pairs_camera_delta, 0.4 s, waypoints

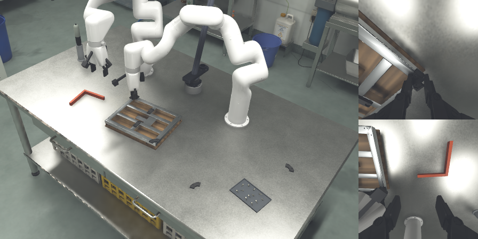R -401 -248 1839, -4 75 66, -87 -34 34, 68. L -237 -135 1913, -4 75 66, -24 -65 72, 23. Camera 1989, 3 -75 -66

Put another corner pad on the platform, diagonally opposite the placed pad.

R: position x=+0 y=+0 z=+0 | L: position x=+1 y=+2 z=+2 rotation rx=+0.1 ry=+0.0 rz=+0.0 grip=+14
